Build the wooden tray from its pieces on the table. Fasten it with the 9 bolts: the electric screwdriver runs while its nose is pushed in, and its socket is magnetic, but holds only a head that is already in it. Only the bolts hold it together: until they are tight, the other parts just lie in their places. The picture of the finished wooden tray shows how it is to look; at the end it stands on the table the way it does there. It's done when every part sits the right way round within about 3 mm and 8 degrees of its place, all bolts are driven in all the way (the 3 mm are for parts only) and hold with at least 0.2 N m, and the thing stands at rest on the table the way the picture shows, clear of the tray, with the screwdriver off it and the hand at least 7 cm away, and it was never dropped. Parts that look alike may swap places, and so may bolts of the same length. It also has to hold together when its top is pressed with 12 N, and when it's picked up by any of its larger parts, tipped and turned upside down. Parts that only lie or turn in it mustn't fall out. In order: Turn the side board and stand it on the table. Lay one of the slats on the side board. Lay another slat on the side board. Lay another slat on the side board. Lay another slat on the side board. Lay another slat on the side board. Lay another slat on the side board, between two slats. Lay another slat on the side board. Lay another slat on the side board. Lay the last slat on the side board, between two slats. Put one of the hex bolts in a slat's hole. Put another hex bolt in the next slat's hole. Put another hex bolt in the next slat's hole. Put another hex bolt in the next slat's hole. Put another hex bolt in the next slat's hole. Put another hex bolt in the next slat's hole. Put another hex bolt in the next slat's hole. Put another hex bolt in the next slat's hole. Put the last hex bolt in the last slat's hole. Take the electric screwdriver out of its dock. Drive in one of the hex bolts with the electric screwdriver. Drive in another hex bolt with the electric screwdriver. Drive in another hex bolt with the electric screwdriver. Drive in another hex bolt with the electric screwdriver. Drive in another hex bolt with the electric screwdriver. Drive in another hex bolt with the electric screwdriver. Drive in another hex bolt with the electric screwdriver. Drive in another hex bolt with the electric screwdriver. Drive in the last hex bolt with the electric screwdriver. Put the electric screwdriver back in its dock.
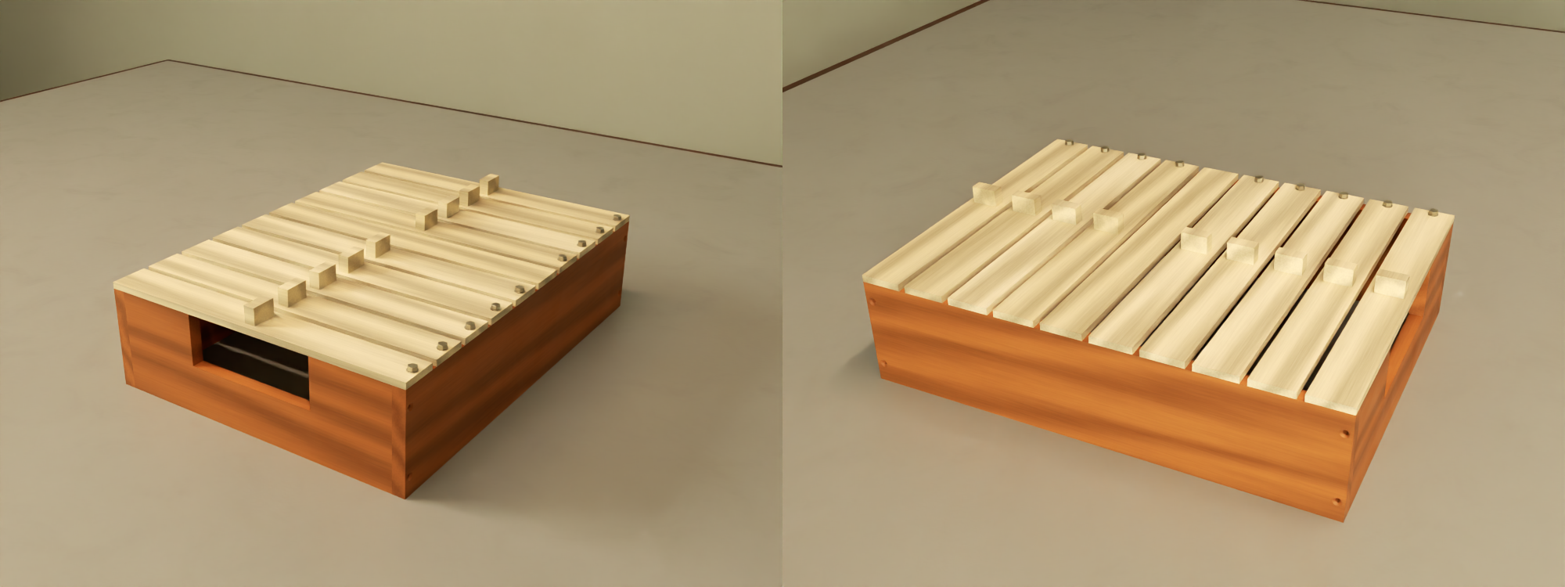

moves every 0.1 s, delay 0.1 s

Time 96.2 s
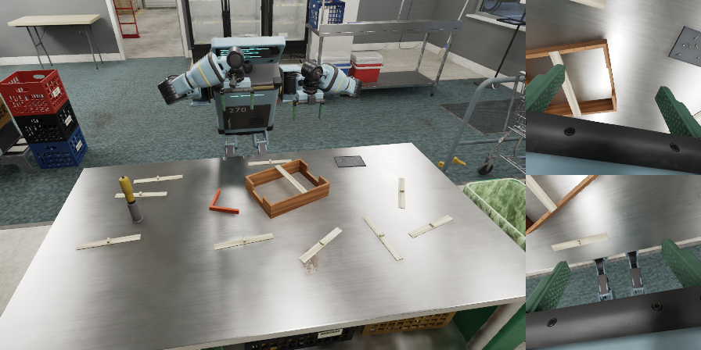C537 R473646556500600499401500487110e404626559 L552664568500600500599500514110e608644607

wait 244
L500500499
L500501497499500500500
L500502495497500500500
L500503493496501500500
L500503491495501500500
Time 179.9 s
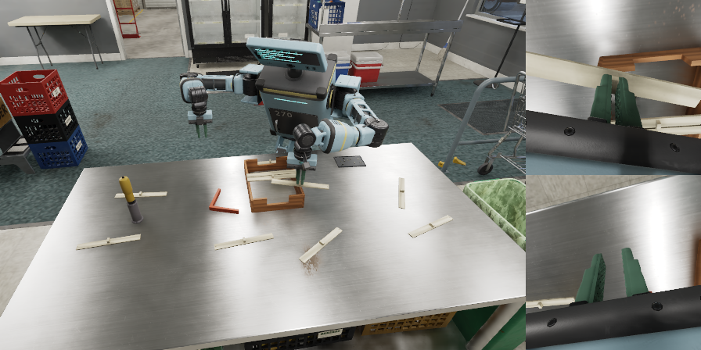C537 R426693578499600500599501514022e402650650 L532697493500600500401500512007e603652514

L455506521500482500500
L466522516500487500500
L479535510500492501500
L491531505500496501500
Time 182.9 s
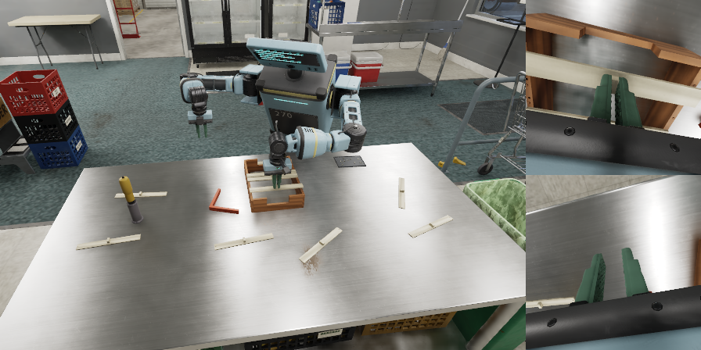C537 R426693578499600500599501514022e402650650 L514712502500600500401500486007e590659515

L500505500
L500506500
L500505500501500499500
L499504500
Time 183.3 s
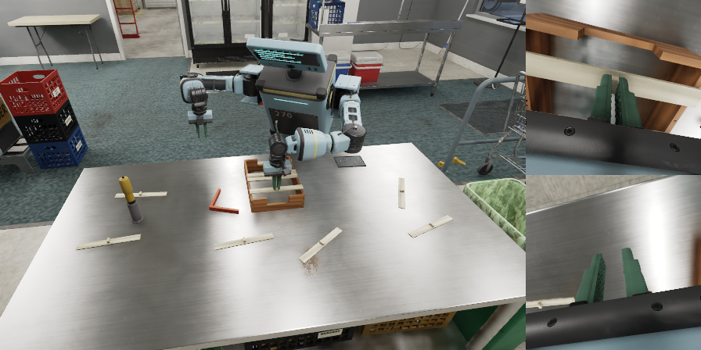C537 R426693578499600500599501514022e402650650 L514714502500600500401500486007e590660515

L499504500500500500500
L500504500
hold
hold
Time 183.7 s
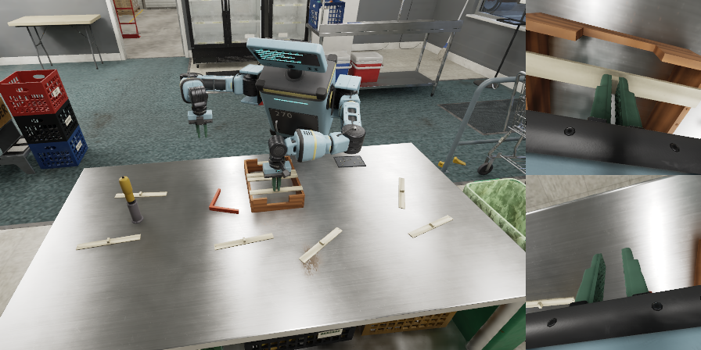C537 R426693578499600500599501514022e402650650 L514715502500600501401500486007e590661516

hold
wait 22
L500501500500500500515
L500501500500500500513
hold
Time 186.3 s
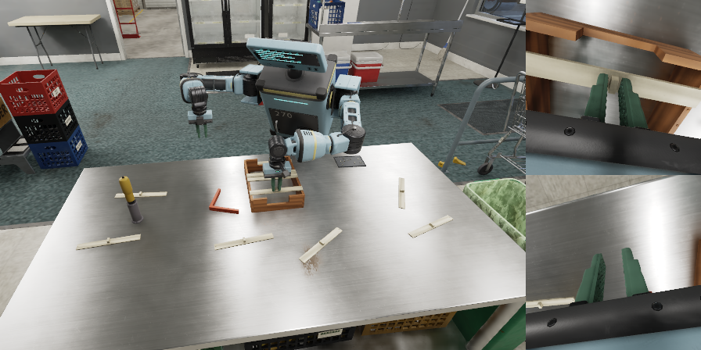C537 R426693578499600500599501514022e402650650 L514715502500600501401500486019e590661516

hold
hold
L500495500
L500489500
L501477499500500500505
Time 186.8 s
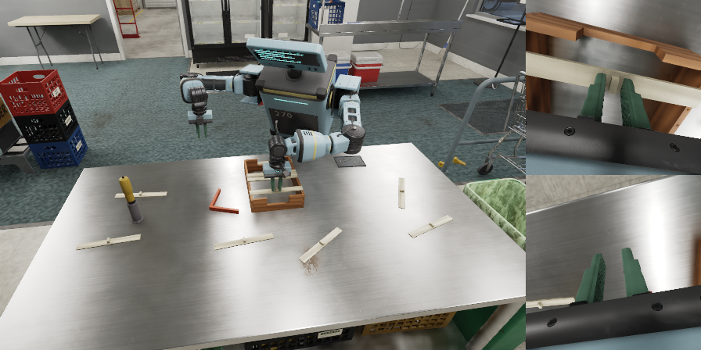C537 R426693578499600500599501514022e402650650 L514714502500600501401500486020e590660515

L504468498500500500503
L518468496500499500500
L534476493500498500500
L544488490500497500500
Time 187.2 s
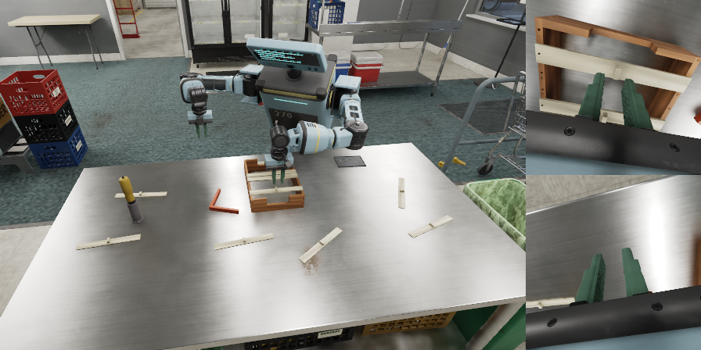C537 R425693578499600500599501514022e402650650 L520702500500600500401500485023e597654514

L548498489500497500500
L549503489501498500505
L549503489501497500503
L549502489500497499500e543498509
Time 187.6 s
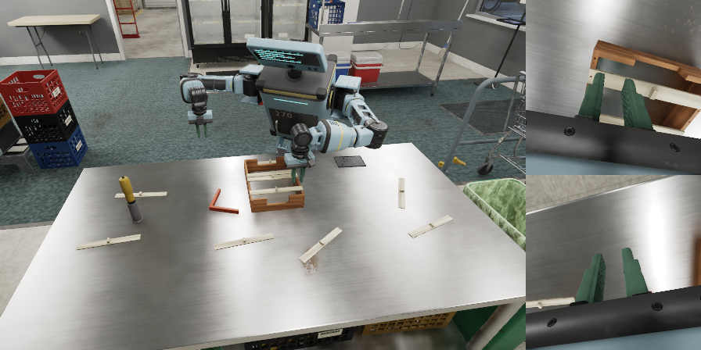C537 R426693578499600500599501514022e402650650 L541700495500600501402500481028e617655516

L550501489500497499500
L549501488500497500500
L549502488500497500500
L549502489500498500500
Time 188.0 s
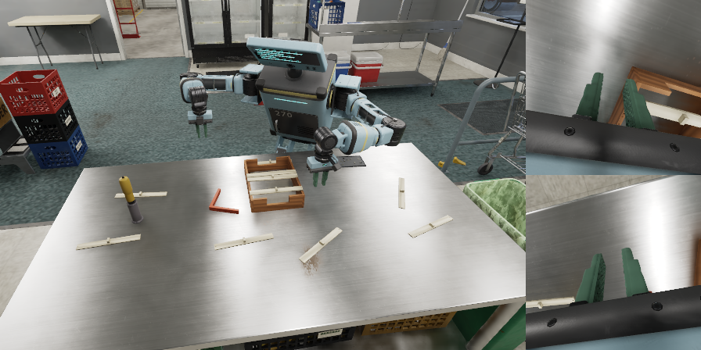C537 R426693578499600500599501514022e402650650 L563701490500600500403500476026e636654521

L549503490500498500503
L549503490500497500500
L549503489500497499500
L549502488500497499500
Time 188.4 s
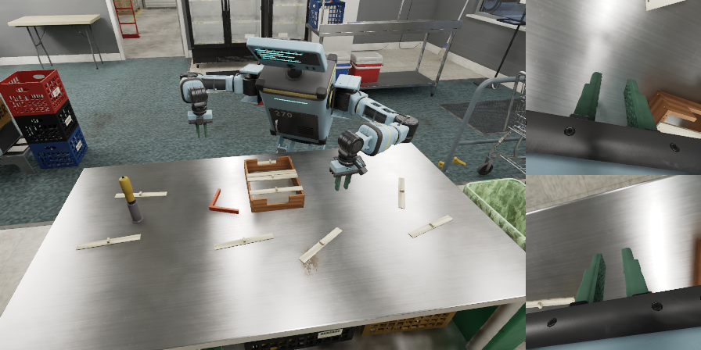C537 R426693578499600500599501514022e402650650 L585702486499600500404500472029e650655530

L549502489500497500500
L549502490500497500500
L550502489500497500503
L549502488500497500500e517495516
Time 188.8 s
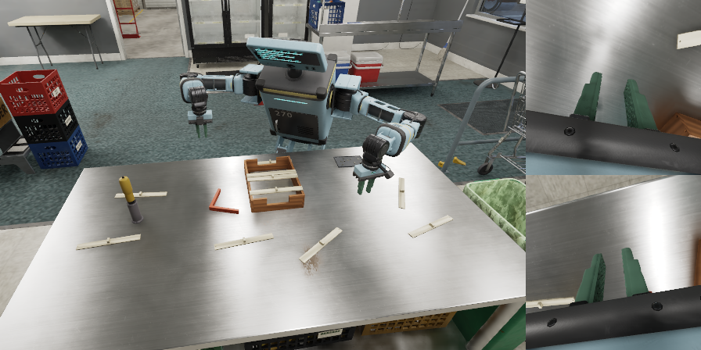C537 R426693578499600500599501514022e402650650 L607703481500600500405500468029e660655538

L549503488500497499500
L549502488500497499500
L550502489500497500500
L550504489500497500500
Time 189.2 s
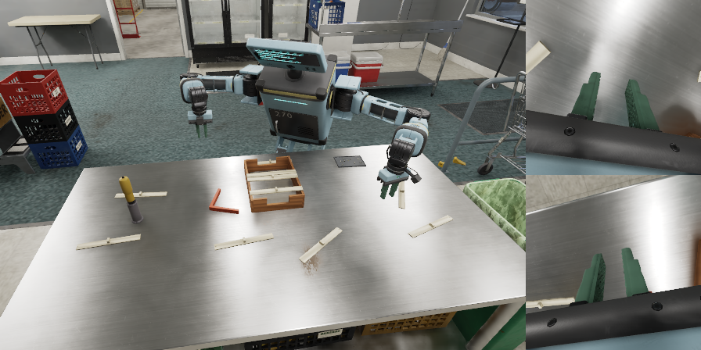C537 R426693578499600500599501514022e402650650 L629704475500600501407500464032e665654543

L549504490499497500503
L548503489499497500500
L549502488500497499500
L548503487500498499500
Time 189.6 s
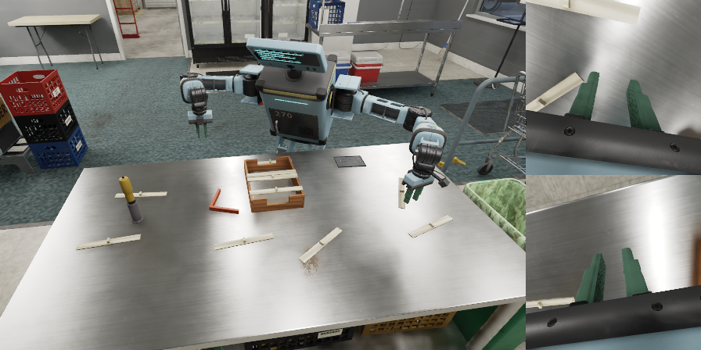C537 R426693578499600500599501514022e402650650 L651706470499600500408499460035e667654545

L547506487500498500500
L538514489499498500500
L527521493499498499500
L514521497
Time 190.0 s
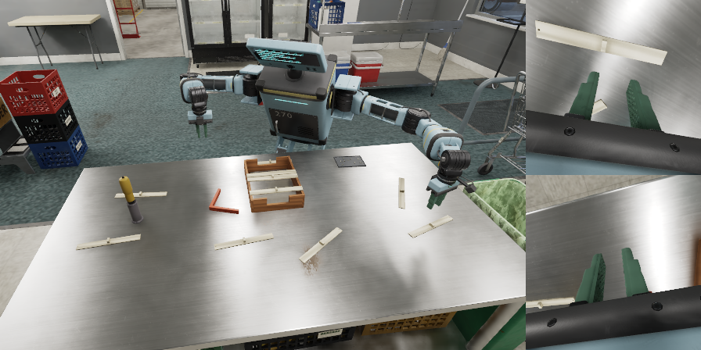C537 R426693578499600500599501514022e402650650 L669710466499600500410499457035e664656542

L504516498
L500508499
L500502500
hold
